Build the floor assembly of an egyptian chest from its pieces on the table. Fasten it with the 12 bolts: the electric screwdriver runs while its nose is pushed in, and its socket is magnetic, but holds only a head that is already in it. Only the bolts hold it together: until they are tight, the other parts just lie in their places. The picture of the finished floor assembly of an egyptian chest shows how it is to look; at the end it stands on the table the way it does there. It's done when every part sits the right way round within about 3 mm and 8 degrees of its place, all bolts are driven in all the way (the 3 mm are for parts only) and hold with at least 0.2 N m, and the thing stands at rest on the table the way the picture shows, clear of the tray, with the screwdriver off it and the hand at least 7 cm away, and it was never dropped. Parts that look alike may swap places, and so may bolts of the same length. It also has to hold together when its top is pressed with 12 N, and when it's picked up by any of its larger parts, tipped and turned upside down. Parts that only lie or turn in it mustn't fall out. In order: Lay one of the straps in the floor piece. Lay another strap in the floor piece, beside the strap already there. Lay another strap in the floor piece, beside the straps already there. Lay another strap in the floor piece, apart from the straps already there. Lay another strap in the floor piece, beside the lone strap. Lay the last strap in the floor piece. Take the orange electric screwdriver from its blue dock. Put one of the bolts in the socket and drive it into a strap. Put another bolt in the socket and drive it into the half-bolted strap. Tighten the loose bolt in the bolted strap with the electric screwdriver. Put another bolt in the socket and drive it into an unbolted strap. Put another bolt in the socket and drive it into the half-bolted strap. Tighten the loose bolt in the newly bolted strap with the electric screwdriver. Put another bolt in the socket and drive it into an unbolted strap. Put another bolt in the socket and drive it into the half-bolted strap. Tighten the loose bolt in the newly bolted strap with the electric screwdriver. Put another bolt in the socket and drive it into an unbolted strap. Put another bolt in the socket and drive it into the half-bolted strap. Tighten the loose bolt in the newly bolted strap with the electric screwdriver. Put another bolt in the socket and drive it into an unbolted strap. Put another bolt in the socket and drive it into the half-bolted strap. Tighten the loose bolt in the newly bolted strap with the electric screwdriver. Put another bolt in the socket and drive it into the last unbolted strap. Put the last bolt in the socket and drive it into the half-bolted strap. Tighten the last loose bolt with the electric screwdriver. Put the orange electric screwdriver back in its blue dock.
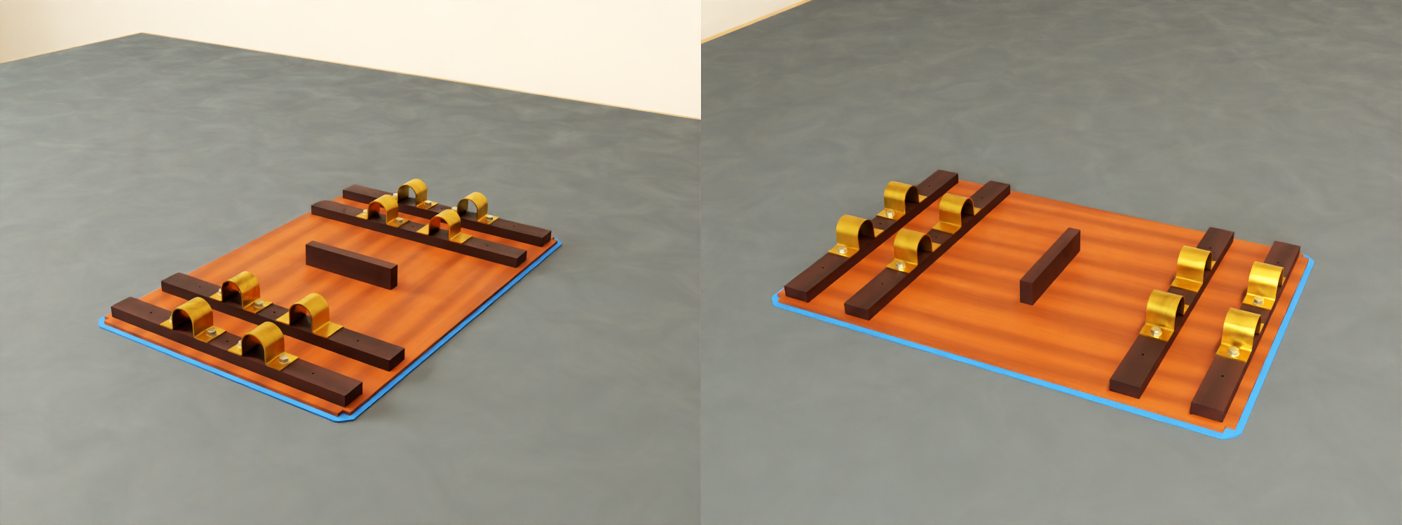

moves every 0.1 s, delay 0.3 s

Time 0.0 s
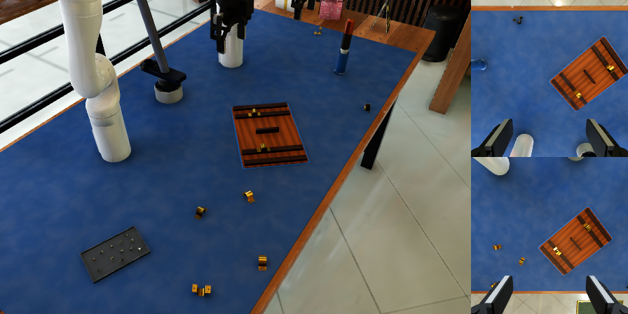C544 R497617481500600500555500584085e419532470 L551623538500600500445500416085e513533606

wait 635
R500501499500500500460
R501504497500501500460
R501508492500502500460
R503514486500503500500
R505520480500505500467
R505528474500506500500
R506533471500507500500
R506536470500507500500
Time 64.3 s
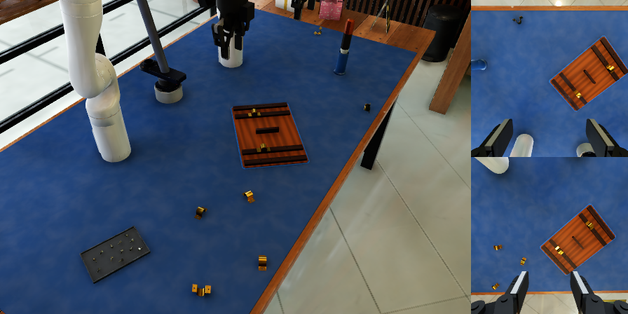C544 R498620478500600500557500582044e420532470 L551623538500600500445500416085e513533606

R506536469500507499500
R506537471500507499500
R506538473500507499500
R506539472500507500500
R506540471500507500500
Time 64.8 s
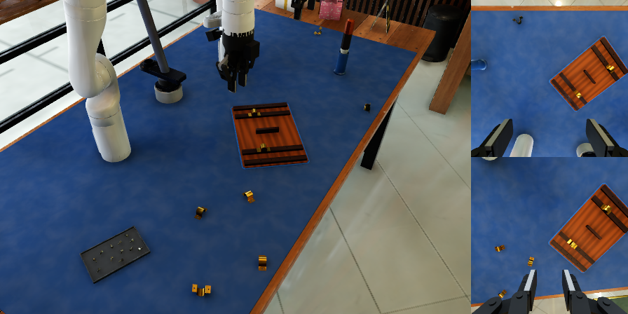C544 R501638463500600500566501575033e426534465 L551623538500600500445500416085e513533606

R506541472500507499500
R506541474500507499500
R506542475499507499500
R505542475499506500500
R504540476500506500500
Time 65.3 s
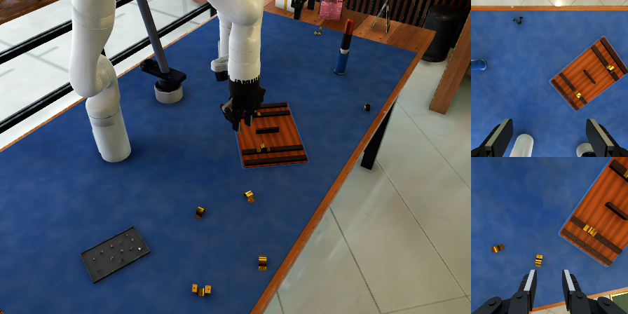C544 R504659448499600500575500566033e438538457 L551623538500600500445500416085e513533606

R504538476500506499500
R505536480499505499500
R504533485499503499500e521516489
R503526489500502499500
R501519494
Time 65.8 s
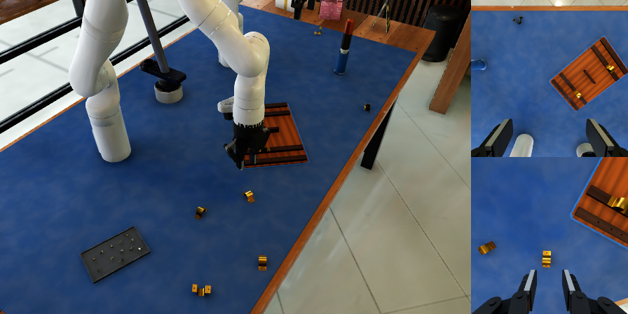C544 R507680435499600500583500556033e451547447 L551623538500600500445500416085e513533606

R501511498
R500507500499501500500
hold
R500501500500500500500
hold
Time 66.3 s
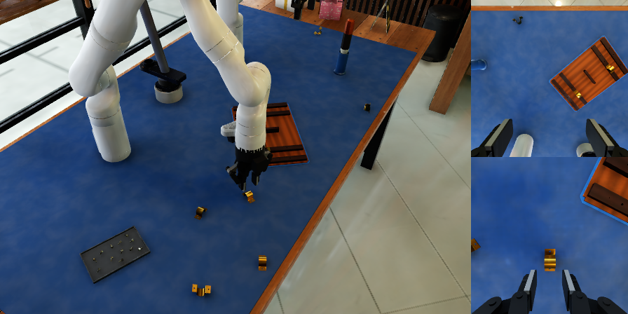C544 R508693430500600500585500553033e459553442 L551623538500600500445500416085e513533606

hold
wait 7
R500501500
R500503500
R500508500
R500513501
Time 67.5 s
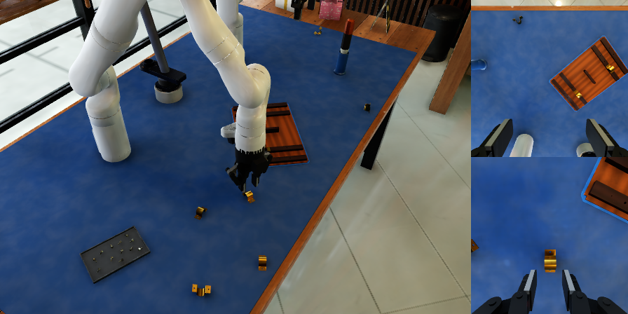C544 R509694430500600500585500553033e460553442 L551623538500600500445500416085e513533606

R500515501
R501514501
R501512500
R500510501
R500505500
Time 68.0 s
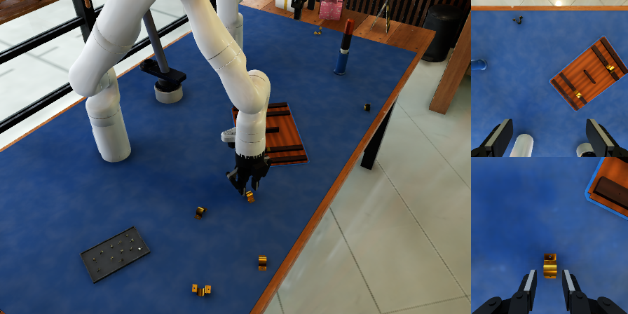C544 R509699430500600500585500553033e462556441 L551623538500600500445500416085e513533606

hold
hold
R500500500500500500480
hold
hold
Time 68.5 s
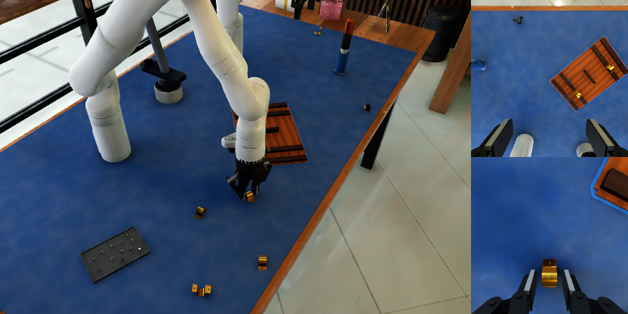C544 R509703430500600500585500553033e465558440 L551623538500600500445500416085e513533606

hold
hold
hold
hold
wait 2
R500498500
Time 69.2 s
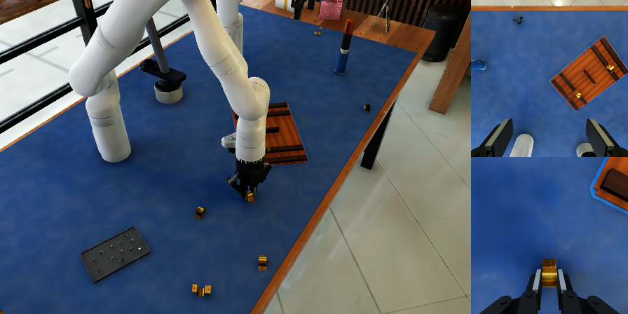C544 R509703430500600500585500553018e465558440 L551623538500600500445500416085e513533606

R500494500
R501489500
R501486499
R501487500
R501491500
R500496500
hold
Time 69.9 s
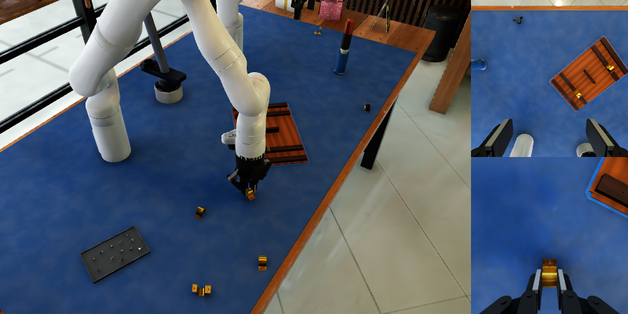C544 R509699430500600500585500553018e462556441 L551623538500600500445500416085e513533606

hold
hold
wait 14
R500499501500501500500
R500499503500503500500
R501499505500507500500
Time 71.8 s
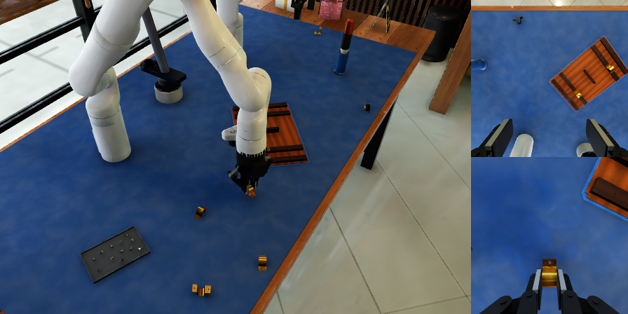C544 R509697430500600500585500553018e461555441 L551623538500600500445500416085e513533606

R503499508500512500500e506498514
R505498511500518500500
R507497513499523500500
R507497514499525500500
R507496516500526500500
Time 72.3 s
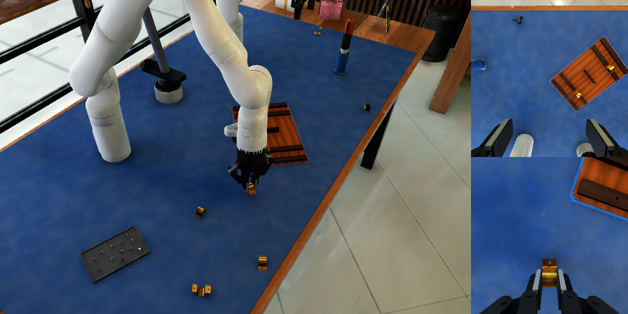C544 R510696433500600500591500541018e462554444 L551623538500600500445500416085e513533606

R507496516500527500500
R508496516500528500500
R508496517500528500500
R507496517500527500500
R507496517500527499500
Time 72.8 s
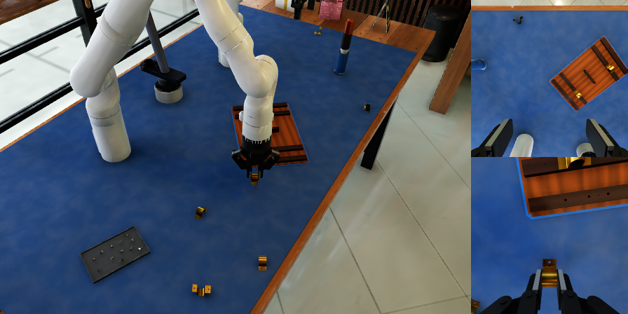C544 R514694441500600500600500494018e465553454 L551623538500600500445500416085e513533606

R507497516500527500500
R507497517500527500500
R507497517500527500500
R506497517499526500500e504501525
R506496516500525500500
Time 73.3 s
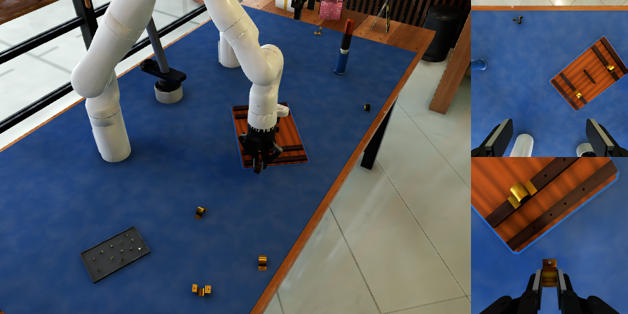C544 R517692449500600500584500446018e468553465 L551623538500600500445500416085e513533606

R505497516500525500500
R505497514500525500500
R506498515500524500500
R506500513500522500500
R504504512500519500500e505505518
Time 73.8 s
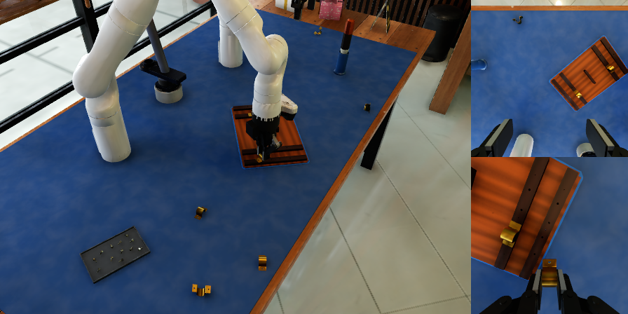C544 R520690458500600500549500413018e469553476 L551623538500600500445500416085e513533606

R504508509500515500500
R503511506500510500500
R501512503500505499500
R500511502500502499500
R499508500
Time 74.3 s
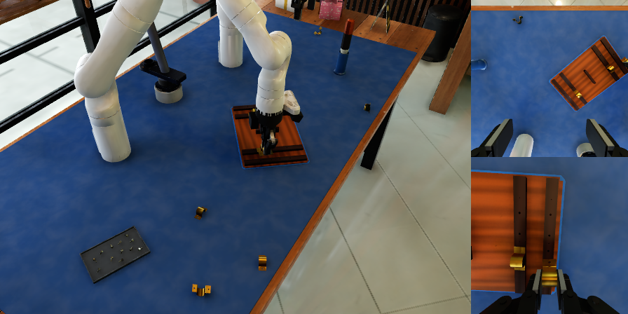C544 R523692464500600500517500401018e471556485 L551623538500600500445500416085e513533606

R501504500
hold
R500501500
hold
hold
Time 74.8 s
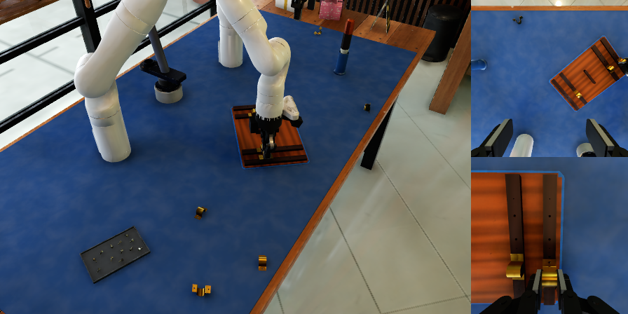C544 R523697465500600500513500401018e474558486 L551623538500600500445500416085e513533606

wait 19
R500502500
R500504500
R500506501
R501506501
R500506501
R500505500
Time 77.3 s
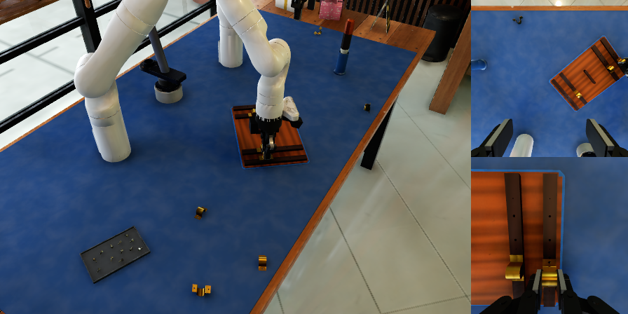C544 R523697465500600500513500401018e475558486 L551623538500600500445500416085e513533606

R500503500
hold
R500501500
hold
hold
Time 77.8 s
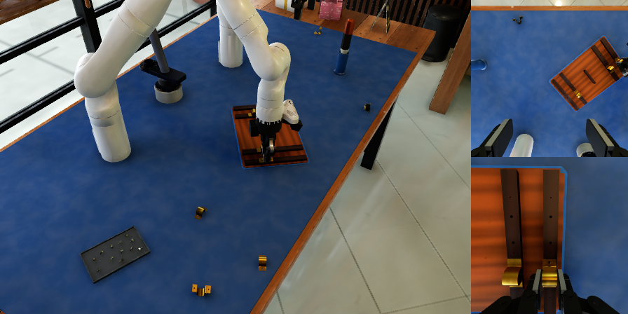C544 R523700465500600500513500401018e476560486 L551623538500600500445500416085e513533606

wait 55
R500501500500500500515
hold
hold
hold
hold
hold
R500499500
R500498500
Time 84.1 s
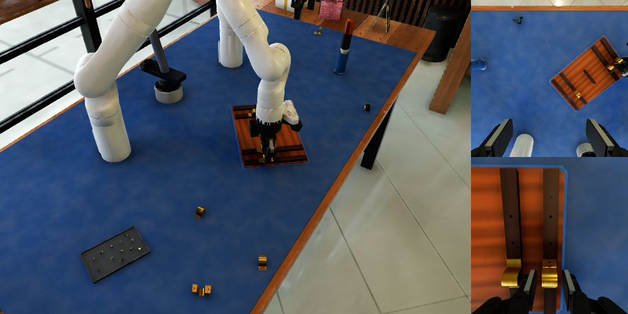C544 R523700465500600500513500401033e476560485 L551623538500600500445500416085e513533606

R500496500
R500492500
R499488498500499500500
R495484494500497500500
R489483488500494500500
R483482482500491500500
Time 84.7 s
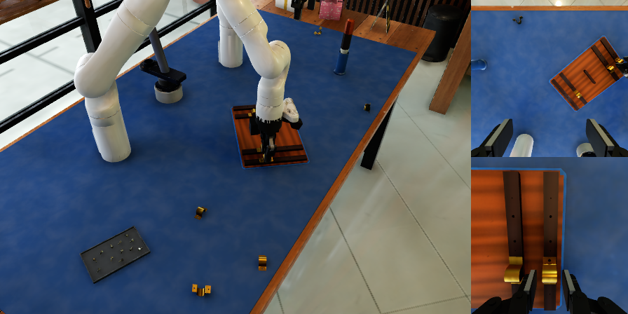C544 R523698465500600500514500401033e475559486 L551623538500600500445500416085e513533606

R477485477500488501500
R473487472500485501500
R470491469500483501500
R469493468500482500500e481488477
R469495469500483500500
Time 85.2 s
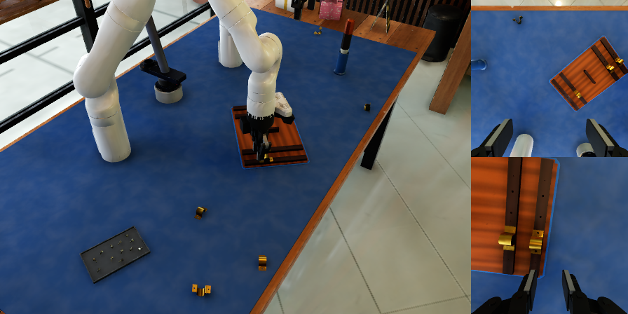C544 R515689456500600500529500404033e467552480 L551623538500600500445500416085e513533606

R470496469500483500500
R472498470500483500500
R472499470500484501500
R471501472500484501500
R472501472500485500500
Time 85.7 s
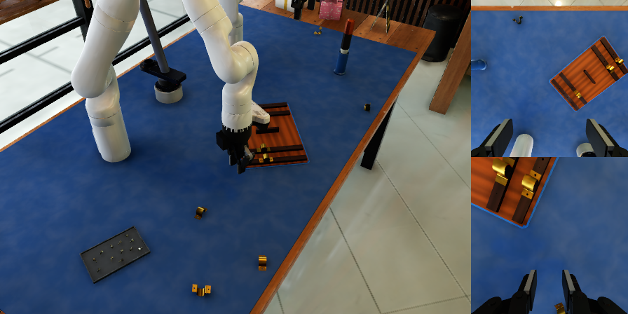C544 R499686439500600500558499419033e457546467 L551623538500600500445500416085e513533606

R473503474500485500500
R474504474500485500500
R476507476500486500500e493501482
R479508479500489500500
R483511484500492501500
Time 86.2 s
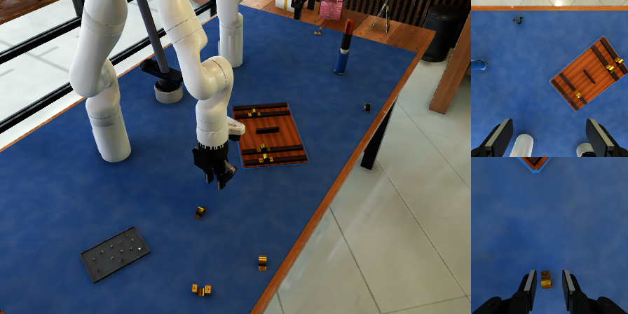C544 R485687425500600500579500439033e449543455 L551623538500600500445500416085e513533606

R489511489500494501500
R494509494500496500500
R497507497
R499505500
hold
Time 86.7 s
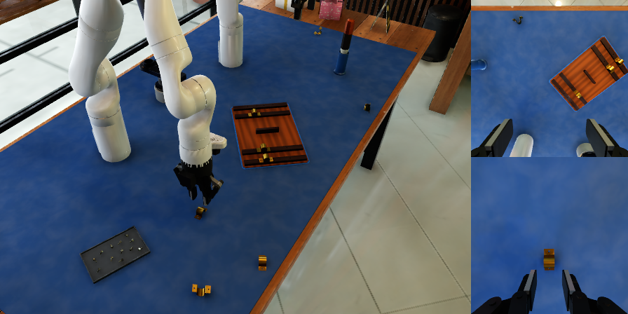C544 R476692416500600500588500453033e447545446 L551623538500600500445500416085e513533606

R500500500
hold
hold
hold
hold
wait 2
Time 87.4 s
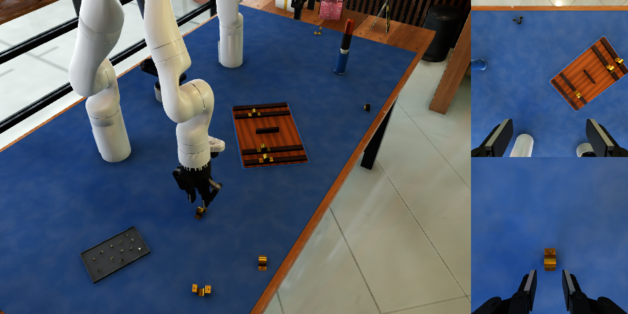C544 R475693415500600500589500454033e448546444 L551623538500600500445500416085e513533606

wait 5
R500501500
R500503500
R500507501
R500511501
R501514502
R501515501
R501513500
R500510499
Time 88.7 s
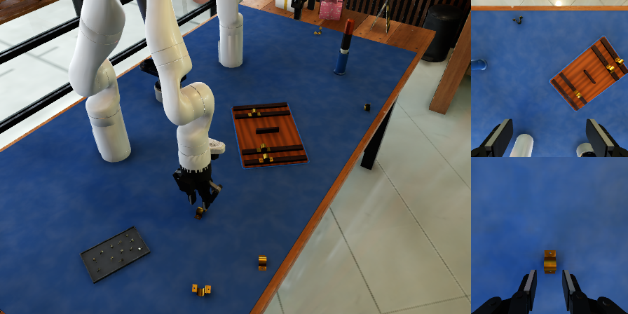C544 R475696416500600500589500454033e449547443 L551623538500600500445500416085e513533606

R501506500
R500503500
hold
R500499499500500500480
hold
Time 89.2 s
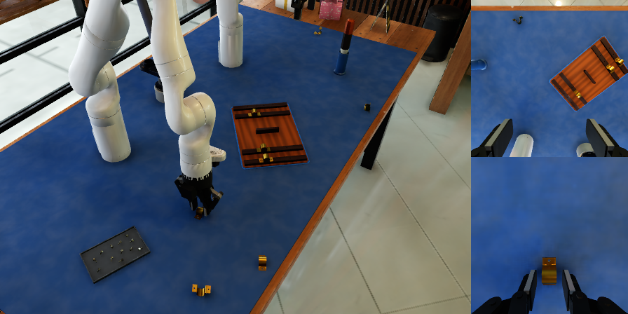C544 R476702416500600500589500454033e453551439 L551623538500600500445500416085e513533606

hold
hold
R500501501
hold
hold
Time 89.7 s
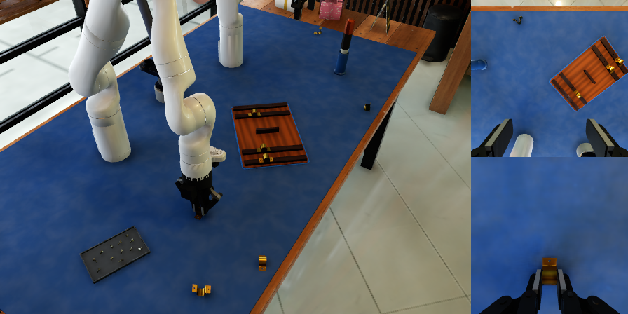C544 R476702415500600500589500454018e453551439 L551623538500600500445500416085e513533606

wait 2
R500499500
R500496500
R501491500
R501487500
R501487500
R500490499
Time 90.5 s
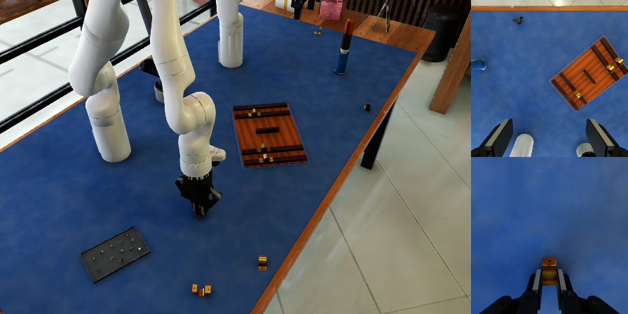C544 R476701416500600500589500454018e453550440 L551623538500600500445500416085e513533606

R500495500
R500497500
hold
hold
hold
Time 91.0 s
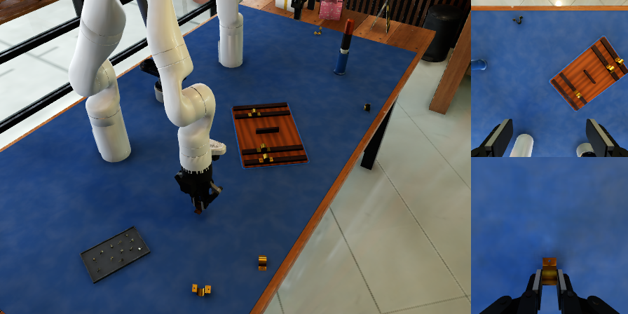C544 R476696416500600500589500454018e449547443 L551623538500600500445500416085e513533606

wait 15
R502500502500501500500
R505500504500502500500
R511499509500505500500
R516497513500507500500
R524496520499510500500
R530497524499513500500
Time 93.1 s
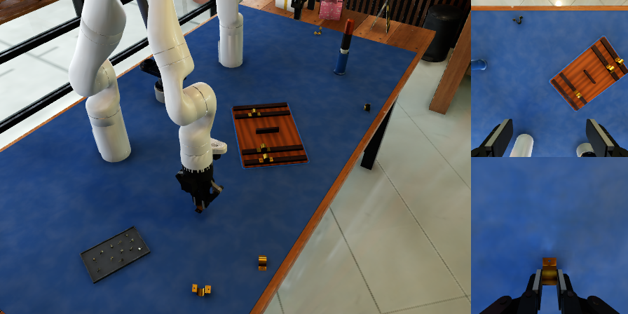C544 R477696417500600500588500452018e450547444 L551623538500600500445500416085e513533606

R534497528500514501500
R533497528500515501500e521505529
R534496528500515500500
R533498528500515500500
R534497527500515500500
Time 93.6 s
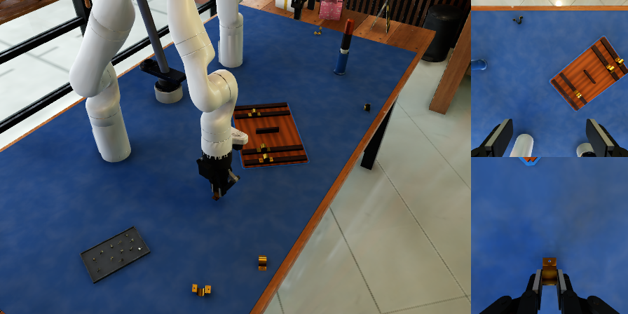C544 R490695427499600500577500436018e457548454 L551623538500600500445500416085e513533606

R534496526500515500500
R536496527500515500500e516509528
R537496530500516500500
R538495532500516500500
R537495532500517500500
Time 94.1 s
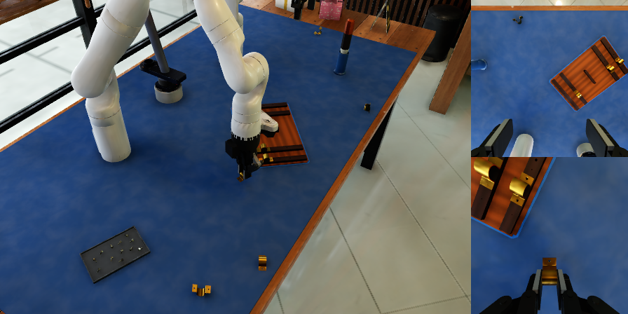C544 R507692442499600500556500417018e466551468 L551623538500600500445500416085e513533606

R536497531500517499500
R534500529500515499500
R528504523500512500500
R523507518500510500500e515516517
R515510511500506500500
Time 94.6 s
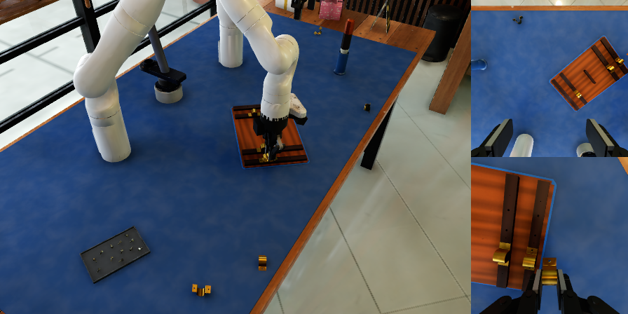C544 R527690459499600500528500404018e474557482 L551623538500600500445500416085e513533606

R508511506500503500500
R503510500
R501507500
R500504499
hold
